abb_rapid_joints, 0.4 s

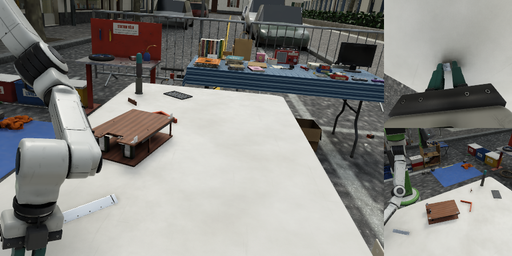R joints 19 48 60 41 -55 -74 -4, 710 -434 782, -15 -14 -98, 72 66 -21, 22. Torso joints 531. Base. Camera 1040 -854 1266, -8 93 -36, 99 12 7
MoveAbsJ [18.6,48.4,60.4,40.9,-55.0,-73.7,-3.9], vmax, fine, tool0;
g_MoveTo 22.2;
Set_torso [531.3];
Set_base [0.0,0.0,0.0];

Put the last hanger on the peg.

MoveAbsJ [20.7,49.5,63.6,43.2,-50.0,-75.1,-11.1], vmax, fine, tool0;
g_MoveTo 22.6;
Set_base [-0.1,0.0,0.0];
